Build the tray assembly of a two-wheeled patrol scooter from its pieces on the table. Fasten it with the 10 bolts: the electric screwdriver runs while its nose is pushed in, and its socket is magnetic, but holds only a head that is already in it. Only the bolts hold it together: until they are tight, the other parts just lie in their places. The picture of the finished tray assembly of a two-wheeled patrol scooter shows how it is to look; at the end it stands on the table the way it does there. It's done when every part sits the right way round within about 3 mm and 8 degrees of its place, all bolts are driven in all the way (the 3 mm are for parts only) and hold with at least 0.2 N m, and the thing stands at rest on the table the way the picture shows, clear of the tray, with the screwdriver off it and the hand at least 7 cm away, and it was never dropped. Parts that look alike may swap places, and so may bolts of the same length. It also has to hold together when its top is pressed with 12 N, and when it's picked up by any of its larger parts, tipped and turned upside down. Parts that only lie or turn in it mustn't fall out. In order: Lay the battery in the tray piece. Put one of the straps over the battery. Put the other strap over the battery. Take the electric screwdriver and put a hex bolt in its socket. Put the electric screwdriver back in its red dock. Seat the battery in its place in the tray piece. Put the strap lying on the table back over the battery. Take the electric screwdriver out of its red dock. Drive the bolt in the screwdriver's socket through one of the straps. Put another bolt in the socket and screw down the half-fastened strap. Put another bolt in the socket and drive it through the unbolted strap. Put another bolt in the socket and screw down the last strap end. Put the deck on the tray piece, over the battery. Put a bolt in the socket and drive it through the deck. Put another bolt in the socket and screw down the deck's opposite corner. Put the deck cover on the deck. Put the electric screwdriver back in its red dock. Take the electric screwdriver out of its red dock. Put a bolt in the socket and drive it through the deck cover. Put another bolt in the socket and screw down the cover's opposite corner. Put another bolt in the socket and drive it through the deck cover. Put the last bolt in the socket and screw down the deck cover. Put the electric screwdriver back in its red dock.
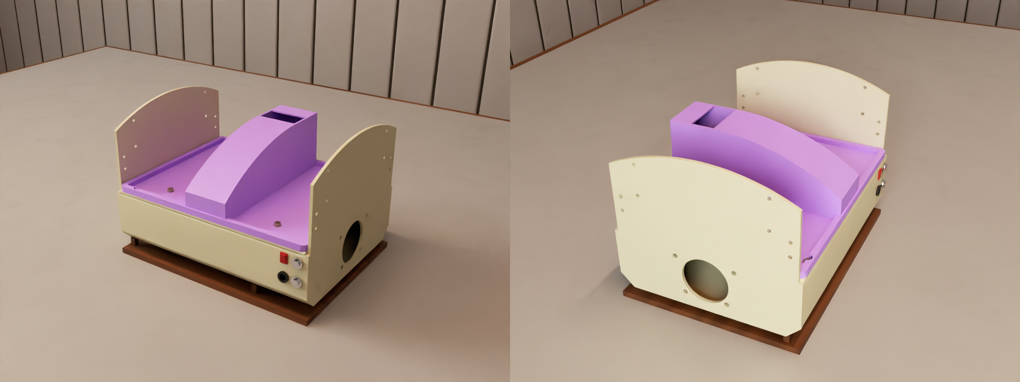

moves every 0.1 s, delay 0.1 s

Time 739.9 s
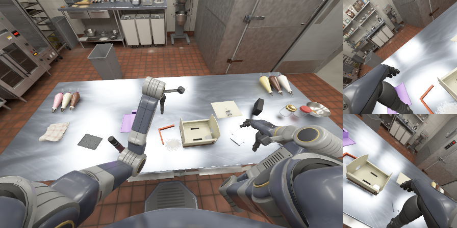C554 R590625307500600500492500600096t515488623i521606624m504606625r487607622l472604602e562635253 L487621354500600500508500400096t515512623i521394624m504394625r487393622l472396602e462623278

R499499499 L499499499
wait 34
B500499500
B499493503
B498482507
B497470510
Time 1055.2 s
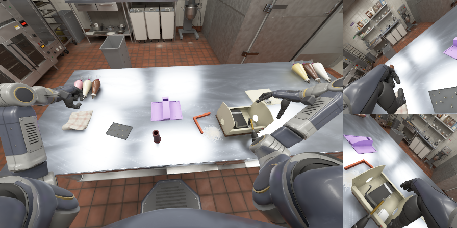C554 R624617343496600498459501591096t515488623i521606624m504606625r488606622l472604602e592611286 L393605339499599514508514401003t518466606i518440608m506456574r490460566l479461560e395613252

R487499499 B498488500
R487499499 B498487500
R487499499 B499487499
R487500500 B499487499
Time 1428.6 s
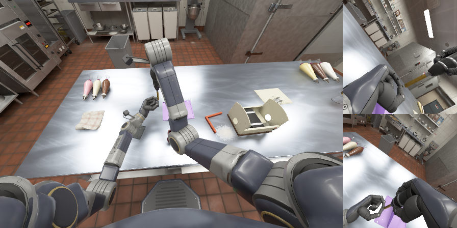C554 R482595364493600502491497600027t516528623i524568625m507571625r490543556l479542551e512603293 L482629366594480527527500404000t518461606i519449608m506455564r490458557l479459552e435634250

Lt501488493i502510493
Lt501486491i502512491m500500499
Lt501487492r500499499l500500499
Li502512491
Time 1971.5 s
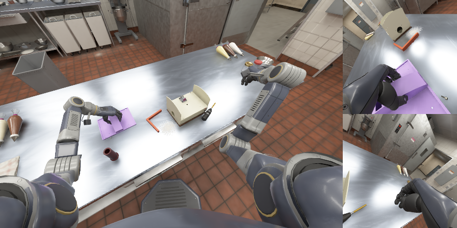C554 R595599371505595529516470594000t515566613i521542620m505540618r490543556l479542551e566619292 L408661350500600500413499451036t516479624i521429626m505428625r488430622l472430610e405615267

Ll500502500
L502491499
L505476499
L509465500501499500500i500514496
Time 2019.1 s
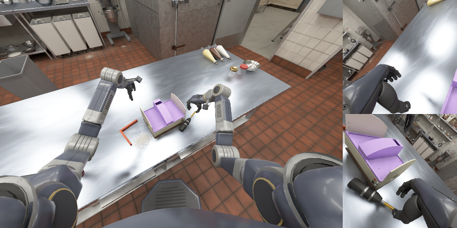C554 R537652368500600500419500558037t515521624i524573626m506573625r490540566l479539560e557626283 L439629380500600500508500400069t515496624i521411625m504411625r488410621l472409609e417609286

R502512498
R501516499
R501518499
R501517499501500501500
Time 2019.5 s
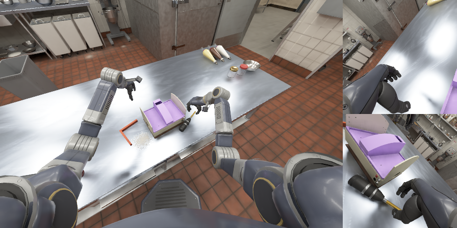C554 R538658368500600499419500558037t515521624i524573626m506573625r490540566l479539560e557627281 L439629380500600500508500400069t515496624i521411625m504411625r488410621l472409609e417609286

R502514499
R502512500
R501510500500501500500
R500507499
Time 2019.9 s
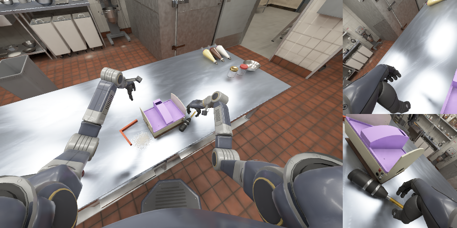C554 R538665368499600500419499558037t515521624i524573626m506573625r490540566l479539560e557628280 L439629380500600500508500400069t515496624i521411625m504411625r488410621l472409609e417609286

R500504499
hold
hold
hold
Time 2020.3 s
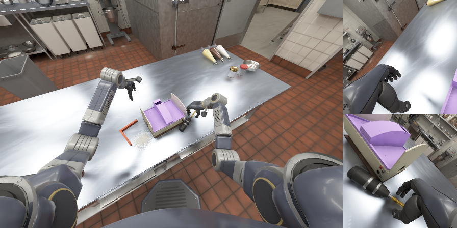C554 R538667368499600500419499559037t515521624i524573626m506573625r490540566l479539560e557628280 L439629380500600500508500400069t515496624i521411625m504411625r488410621l472409609e417609286

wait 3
Rt500506500i500494499m500496500
R500500499
Rt500506500i500495500m500496500
Rt500501500i500501500m500501500
Rt501505499i499498500m500498500r500500499l500500499
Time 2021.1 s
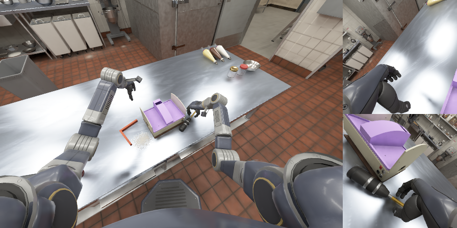C554 R538667368499600500419499559026t515527624i524567625m506569625r490540566l479539560e557628280 L439629380500600500508500400069t515496624i521411625m504411625r488410621l472409609e417609286

Rt501511497i499495499m500494499r500500497l501500497
Rt501517495i499491498m500491497
Rm500493498r500500497l501501497
Rt500505499i500497499m500498499r500500497l500500497
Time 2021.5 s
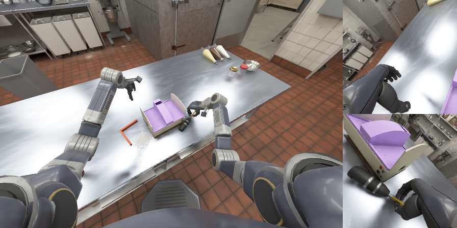C554 R538667368499600500419499559007t516539621i523561624m506562623r490540563l479539557e557628280 L439629380500600500508500400069t515496624i521411625m504411625r488410621l472409609e417609286

Rt501505499i500496499m500498500
R500499499r500500497l500500498
Rt501507498i499495499m500496499l500501498
Rt501508497i499494499m500496499r500501497l500501498
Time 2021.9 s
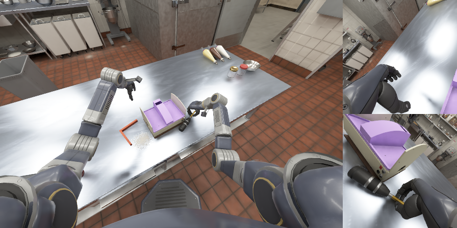C554 R538667368499600500419499559006t516539622i523560624m506561623r490540560l479540554e557628280 L439629380500600500508500400069t515496624i521411625m504411625r488410621l472409609e417609286

Rm500496499l500501498
Rt501509497m500496499r500501498
Ri499494498r500501498l500501499
Rm500495499
Ri499493498r500501499
Rr500501499
